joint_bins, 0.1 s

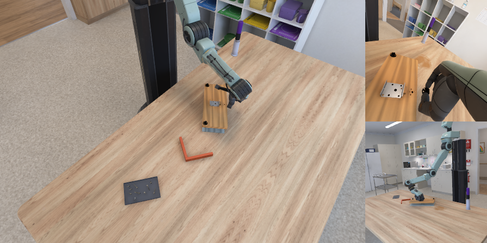R joints -4 33 49 30 -106 -113, 554 116 73, -13 -6 -99, -53 85 2, 7, tips 22 37 129, 24 73 131, 8 53 82, -13 49 73. Torso joints 744. Base. Camera 1158 -508 945, -55 30 -78, 48 88 0

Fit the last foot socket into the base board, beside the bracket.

128 128 128 128 128 128 7 128 128 128 128 128 128 128 128 128 128 128 128 128 128 128 128
